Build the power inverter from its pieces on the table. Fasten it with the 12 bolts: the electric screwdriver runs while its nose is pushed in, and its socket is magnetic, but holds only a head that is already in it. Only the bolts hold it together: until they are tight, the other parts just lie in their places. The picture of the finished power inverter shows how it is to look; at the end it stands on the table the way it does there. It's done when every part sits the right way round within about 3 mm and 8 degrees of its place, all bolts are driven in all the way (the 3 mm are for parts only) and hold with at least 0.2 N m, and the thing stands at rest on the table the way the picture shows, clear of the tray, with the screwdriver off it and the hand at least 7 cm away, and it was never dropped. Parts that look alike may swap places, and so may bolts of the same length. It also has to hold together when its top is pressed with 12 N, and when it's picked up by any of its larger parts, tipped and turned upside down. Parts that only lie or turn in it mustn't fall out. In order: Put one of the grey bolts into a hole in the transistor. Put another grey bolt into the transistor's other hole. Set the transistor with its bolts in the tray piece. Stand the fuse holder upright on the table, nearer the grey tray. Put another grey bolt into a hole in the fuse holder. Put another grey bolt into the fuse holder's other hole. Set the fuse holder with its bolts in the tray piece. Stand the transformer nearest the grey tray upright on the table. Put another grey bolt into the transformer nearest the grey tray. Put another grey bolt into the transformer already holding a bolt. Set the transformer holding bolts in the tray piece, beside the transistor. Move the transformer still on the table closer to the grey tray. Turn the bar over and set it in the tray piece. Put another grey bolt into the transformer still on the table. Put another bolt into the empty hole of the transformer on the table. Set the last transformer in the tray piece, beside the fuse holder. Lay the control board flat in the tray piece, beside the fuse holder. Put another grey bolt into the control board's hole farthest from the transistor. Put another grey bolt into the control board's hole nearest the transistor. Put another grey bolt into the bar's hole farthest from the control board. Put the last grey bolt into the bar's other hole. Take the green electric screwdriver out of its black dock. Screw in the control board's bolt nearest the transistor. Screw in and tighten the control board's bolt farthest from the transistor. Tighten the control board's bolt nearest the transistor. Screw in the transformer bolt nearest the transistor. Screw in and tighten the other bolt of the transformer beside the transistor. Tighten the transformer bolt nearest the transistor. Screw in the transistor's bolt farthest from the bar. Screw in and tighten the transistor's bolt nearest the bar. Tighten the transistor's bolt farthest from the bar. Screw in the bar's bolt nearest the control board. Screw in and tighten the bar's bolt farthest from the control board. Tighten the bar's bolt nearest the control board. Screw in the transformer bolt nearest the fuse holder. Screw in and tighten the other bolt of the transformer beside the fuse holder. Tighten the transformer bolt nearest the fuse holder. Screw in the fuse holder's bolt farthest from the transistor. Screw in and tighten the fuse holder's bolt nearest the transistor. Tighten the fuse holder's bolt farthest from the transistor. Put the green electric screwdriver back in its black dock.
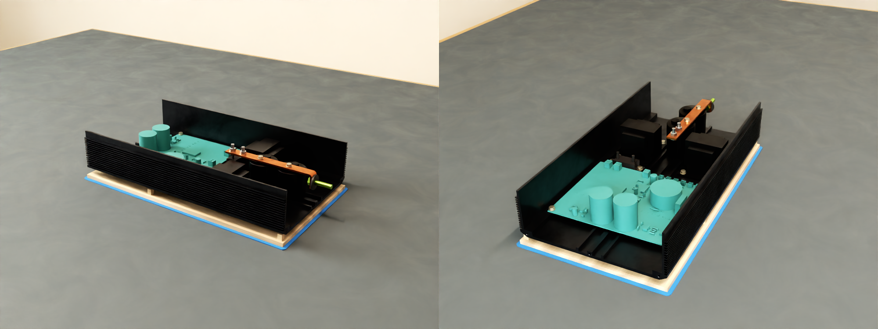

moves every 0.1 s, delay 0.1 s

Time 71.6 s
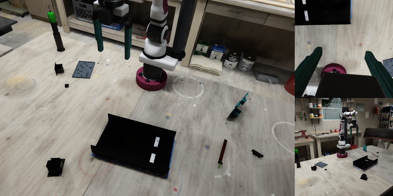C546 R480580372503600497407503535080

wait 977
R499500500500501500460
R496502503499504499460
R492505507498509497460
R486509512497517494500
R480514517496524492460
R474518522495530490467
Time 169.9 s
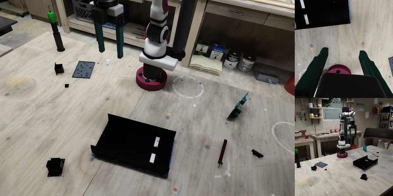C546 R475583376508599492415511552043

R471521526495534489500
R470524528495536488500
R471525529495536488500
R471527530495535488500
R472528530495534488500
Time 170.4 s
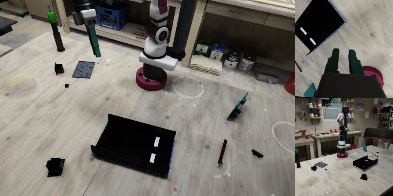C546 R460595390520594472466533588017

R473529530495534487500
R474530530495533486500
R474532531495532486500
R475532532495531487500
R477532533494530486500
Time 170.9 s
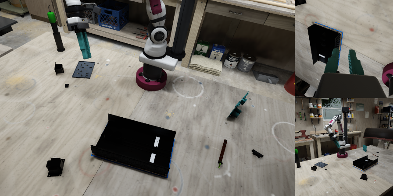C546 R445611407520584449531543584017

R479533533494529486500
R479534532494528486500
R479535532493528486500
R481535533492527486500
R482536533492525486500
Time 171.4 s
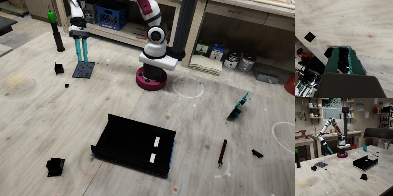C546 R434629425509571430579538549017

R482536532492524486500
R483537532492524485500
R485538532491524485500
R486538531490523486500
R487535529491520488500
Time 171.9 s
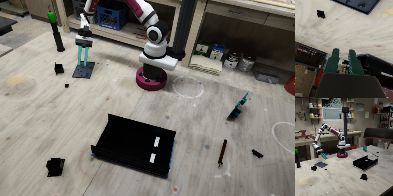C546 R425649443493556418598517504017

R489531525492516490500
R492523518495512493500
R495515511497508496500
R498508506499504498500
hold
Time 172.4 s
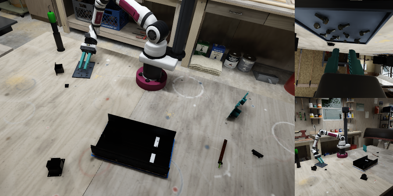C546 R421661453481547414598502480017

hold
hold
hold
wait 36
R500500500500500500496
R500500498
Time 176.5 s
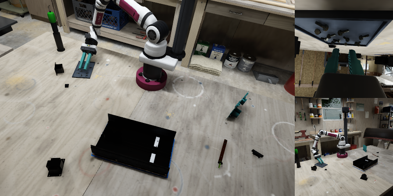C546 R421661454481548414598502479017

R500501497
R499503494500501500500
R500505491
R500505489500501500500
R500505489
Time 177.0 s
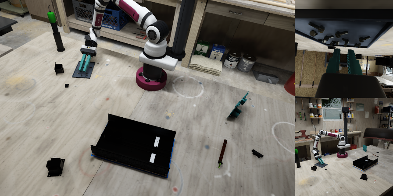C546 R421663450480548415598502478013

R499505491
R499505493
R500504496
R500503498
hold
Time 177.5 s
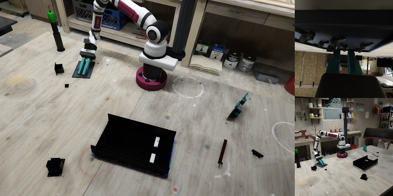C546 R421665447480548415598502478013

hold
R500500500500500500487
hold
hold
hold
hold
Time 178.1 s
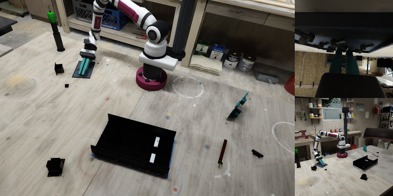C546 R421666447480548415598502478006

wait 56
R500499500
R500497500
R500495499501499499500
R499493497504496497500
R498491494509491495500
R498492491515486493500
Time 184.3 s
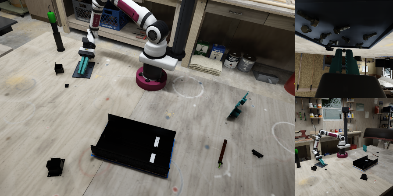C546 R420663445487554417599499484006

R497493488521483491500
R496495486526482491500
R494497485530483492500
R493498485532486494500
R492499485534488497500
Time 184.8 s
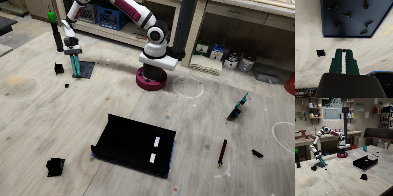C546 R418660437519586453598484510006

R492499486534490501500
R491499486533492505500
R490500485532494508500
R490501484530495512500
R490501484527495515500
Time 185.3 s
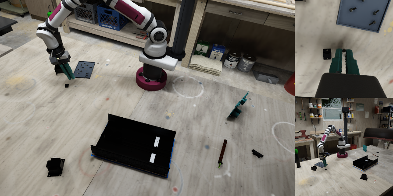C546 R413660429514598513598485514006

R490501484523495517500
R491502485519495517500
R492502487514496515500
R494502491509497511500
R497502494505498507500
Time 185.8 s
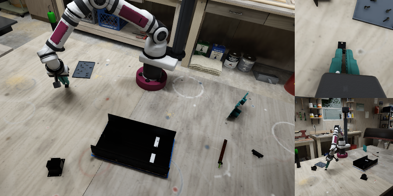C546 R408660422486589544598505520006

hold
hold
hold
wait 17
R500501500
R500503500
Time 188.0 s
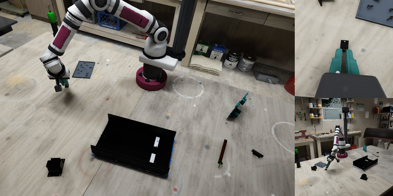C546 R408661421484588545598508521006

R499505501
R499507501
R499509501
R500509501
R500506501
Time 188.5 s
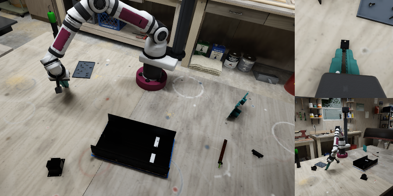C546 R408664421484588545598507521006

R500503501
R500502500
hold
R500503500
hold
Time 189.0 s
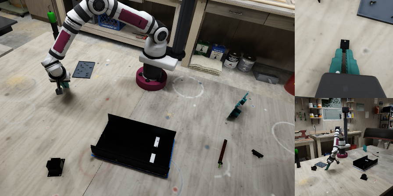C546 R408665421483587546598508521006

hold
R499504500
hold
R500504499
R502504499
R503504499
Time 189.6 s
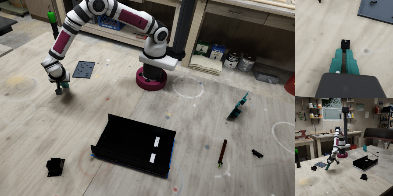C546 R408665421483587546597508521006

hold
R501503499
R500503499
R499504498
hold
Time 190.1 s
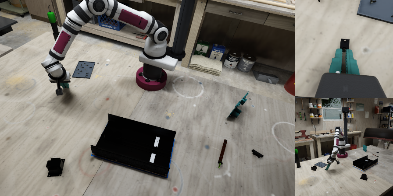C546 R408666421484587546598507521006

R500503500496500500500
R500503500494500499500
R500503501495500499500
R500503501497500499500
hold
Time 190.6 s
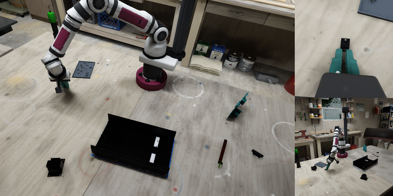C546 R408666421484590540598508520006

R500503501499500500500
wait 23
R500502501
R500501501
R500498501500501500500
R500494501501503500500
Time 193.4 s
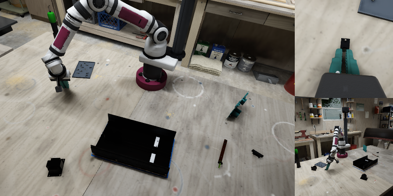C546 R408665421484590540598508519006

R500491500503506501500
R500490499504509502500
R499492499504509503500
R499494499504508502500
R500497500
